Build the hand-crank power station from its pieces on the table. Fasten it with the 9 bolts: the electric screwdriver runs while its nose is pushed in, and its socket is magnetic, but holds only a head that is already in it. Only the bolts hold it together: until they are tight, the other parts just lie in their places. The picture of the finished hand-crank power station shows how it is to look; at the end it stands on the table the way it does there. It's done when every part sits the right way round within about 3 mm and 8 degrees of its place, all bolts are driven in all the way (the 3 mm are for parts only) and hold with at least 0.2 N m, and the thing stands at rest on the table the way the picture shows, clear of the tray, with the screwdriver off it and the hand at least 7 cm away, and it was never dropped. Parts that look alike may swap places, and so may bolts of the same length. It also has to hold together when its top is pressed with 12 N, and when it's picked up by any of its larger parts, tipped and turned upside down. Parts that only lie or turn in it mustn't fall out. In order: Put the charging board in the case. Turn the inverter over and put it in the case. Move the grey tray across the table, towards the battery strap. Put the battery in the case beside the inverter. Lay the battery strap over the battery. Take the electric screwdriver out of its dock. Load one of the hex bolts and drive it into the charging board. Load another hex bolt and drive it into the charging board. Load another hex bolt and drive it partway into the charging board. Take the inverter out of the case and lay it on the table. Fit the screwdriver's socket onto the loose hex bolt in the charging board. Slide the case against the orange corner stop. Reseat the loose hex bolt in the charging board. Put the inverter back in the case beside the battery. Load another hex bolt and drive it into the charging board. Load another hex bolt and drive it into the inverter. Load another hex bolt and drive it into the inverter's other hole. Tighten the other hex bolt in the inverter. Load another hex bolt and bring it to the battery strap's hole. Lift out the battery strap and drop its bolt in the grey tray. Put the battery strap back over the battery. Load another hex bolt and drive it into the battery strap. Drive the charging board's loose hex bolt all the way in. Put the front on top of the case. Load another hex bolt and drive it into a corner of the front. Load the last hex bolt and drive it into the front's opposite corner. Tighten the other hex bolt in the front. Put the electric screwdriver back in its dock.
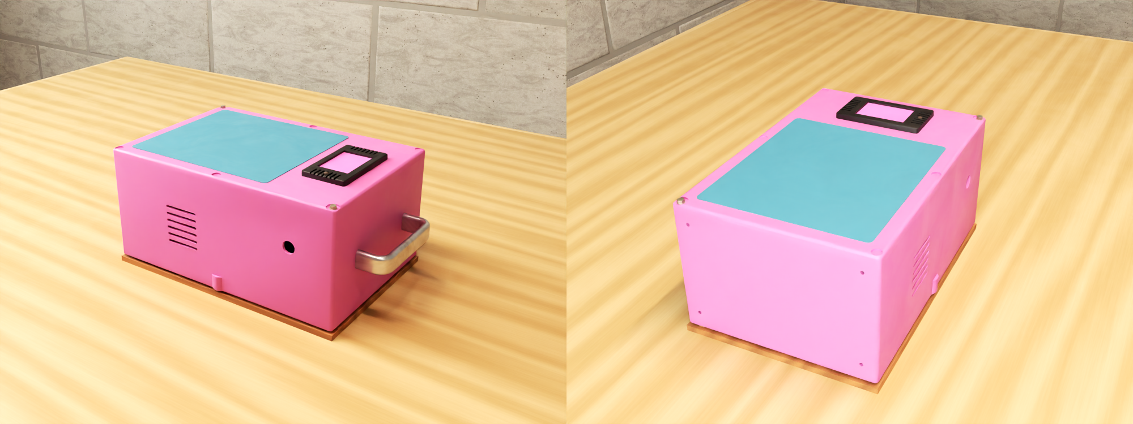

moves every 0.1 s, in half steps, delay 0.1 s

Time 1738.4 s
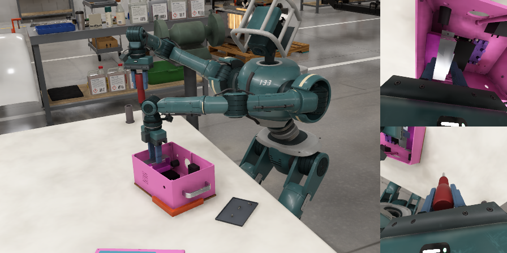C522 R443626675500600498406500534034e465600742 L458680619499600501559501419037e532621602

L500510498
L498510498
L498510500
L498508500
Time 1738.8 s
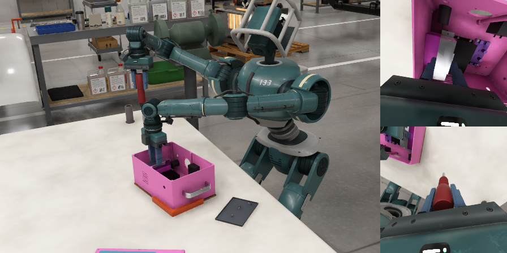C522 R443626675500600498406500534034e465600742 L458682619499600501559501419037e532623602

L500508500
L500510500
L498510500
L498508502
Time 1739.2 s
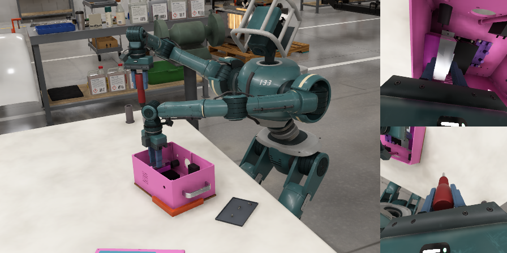C522 R443626675500600498406500534034e465600742 L458684619499600501559501419037e532624602

L498508502
L498508500
L498506500
hold
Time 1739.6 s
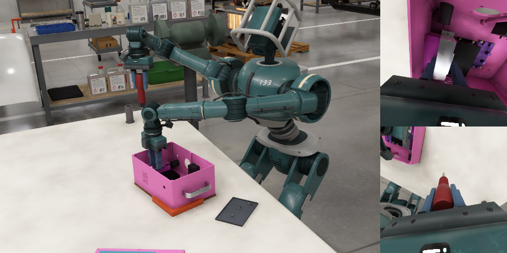C522 R443626675500600498406500534034e465600742 L458686619499600501559501419037e532625603

hold
L500500500
hold
hold
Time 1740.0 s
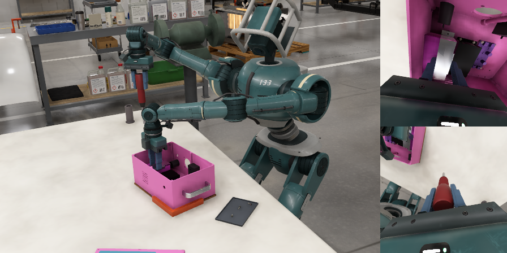C522 R443626675500600498406500534034e465600742 L458686619499600501559501419037e531625603

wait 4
L502500500
L502500502498500500500
L504500502
hold
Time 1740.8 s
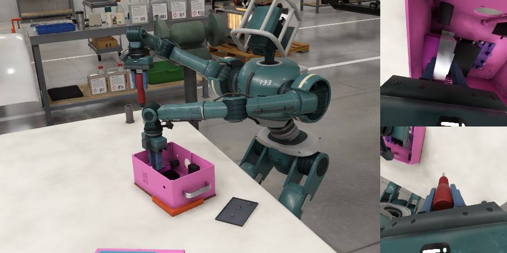C522 R443626675500600498406500534034e465600742 L458687619499600500559501419037e532625603

L504498502
L504500502
L504500504
hold
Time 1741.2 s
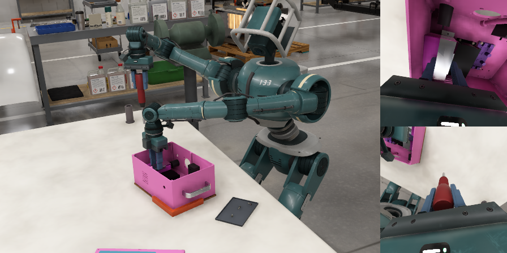C522 R443626675500600498406501534034e465600742 L459687620499600500559501419037e532625602

hold
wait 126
L500500498
L498502498
hold
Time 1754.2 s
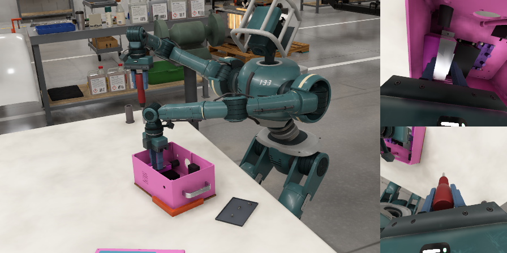C522 R443626675500600498406500534034e465600742 L459687620499600500559501419037e532625602

hold
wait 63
L500498500
L502498500
L502498502
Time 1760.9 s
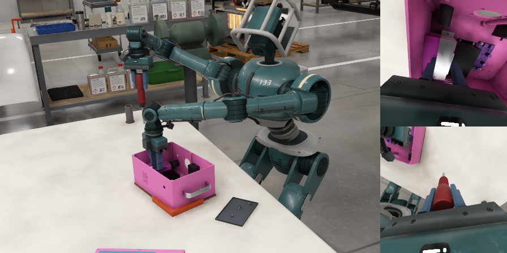C522 R443626675500600498406500534034e465600742 L459687620499600500559500419037e532625602

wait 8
L500498500
hold
hold
hold
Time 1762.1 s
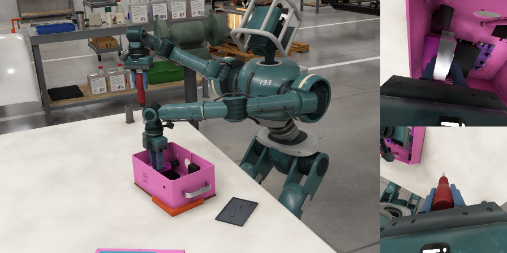C522 R443626675500600498406500534034e465600742 L459687620499600500559501419037e532625602

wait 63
L500500500
hold
L500502498
L500502498500500500514
L500502500500500500507
hold
hold
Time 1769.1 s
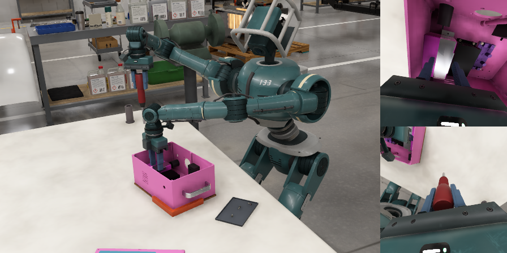C522 R443626675500600498406500534034e465600742 L459687620499600500559501419048e532625602

hold
hold
hold
L500496498
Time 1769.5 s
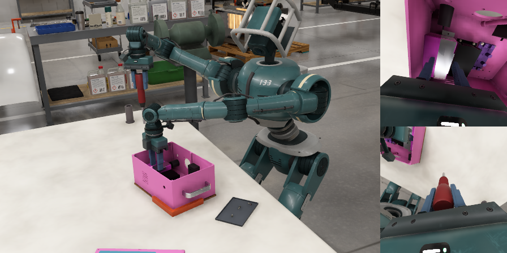C522 R443626675500600498406500534034e465600742 L459687620499600500559501419044e532625602

L500492498
L500486496
L498480492
L493478486
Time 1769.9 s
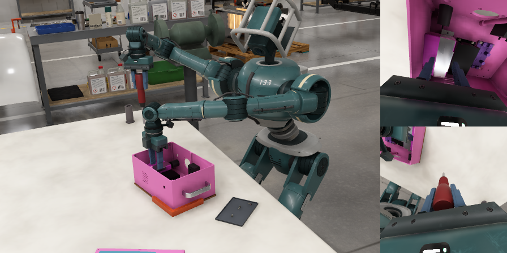C522 R443626675500600498406500534034e465600742 L459685619499600500559500419044e532625602

L487482479
L487488479
L493492486
L496494492
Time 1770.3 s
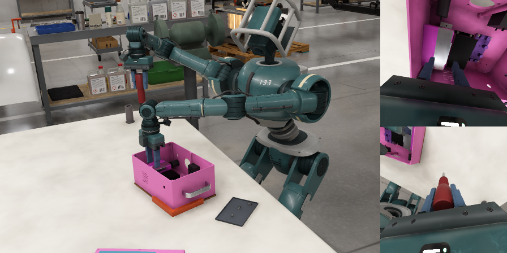C522 R443626675500600498406500534034e465600742 L456682615499600500559501419044e531624605

hold
hold
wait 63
L500492500
L500480498500500500466
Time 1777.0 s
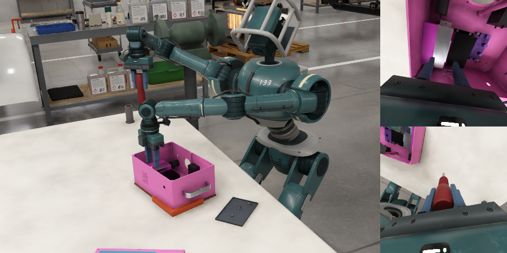C522 R443626675500600498406500534034e465600742 L456681615499600500559500419044e531624606

L502456496
L506436494500498500500
L521428487500494500500
L535430479502490500500
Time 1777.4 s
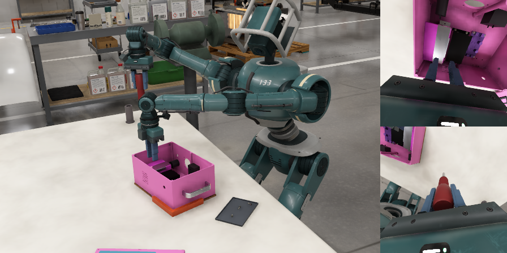C522 R443626675500600498406501534034e465600742 L456673614499600500559500419022e531619605

L555442466502488500500e545444418
L572460455500486500500
L586476445500486498500
L588488443502488498500
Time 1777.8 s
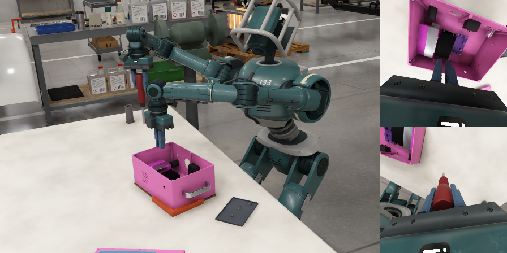C522 R443626675500600498406501534034e465600742 L467661607498600500566501424009e541608589

L588498443502488498500
L588504443500488498500
L588512443500490498500
L588522445500490498500
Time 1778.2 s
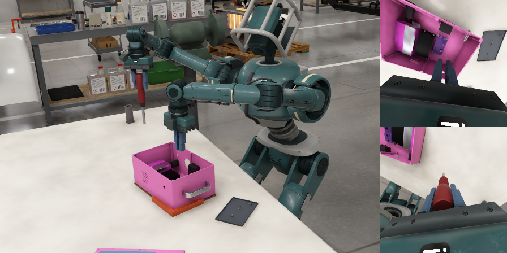C522 R443626675500600498406501534034e465600742 L486659596499600500572501431009e557605571

L586530445500490498500e582506447
L584534445500490498500
L582540445502490498500
L580550447502490498500
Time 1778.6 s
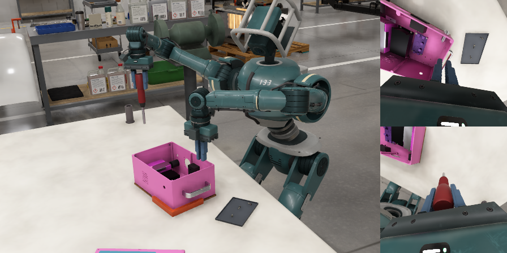C522 R443626675500600498406501534034e465600742 L504665584499600500577501436009e575606559

L574558453500490500500
L565564462500490500500
L557570468500490498500e553526484
L551578470500490498500
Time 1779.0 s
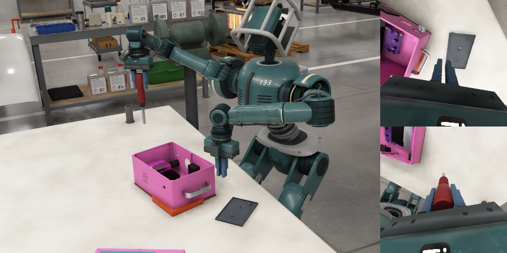C522 R443626675500600498406501534034e465600742 L519676574499600501581501442009e591613552

L543582474500490500500
L535582479500492500500
L523564487500494500500
L514542491500496500500
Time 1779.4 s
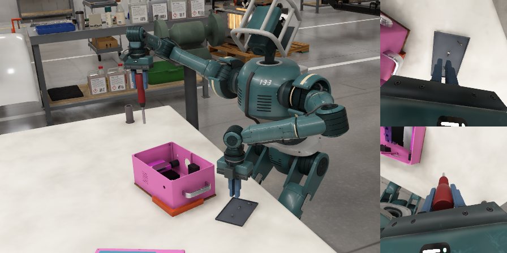C522 R443626675500600498406500534034e465600742 L529694569499600501585501448009e599620550

L508520496
L502508498
hold
hold
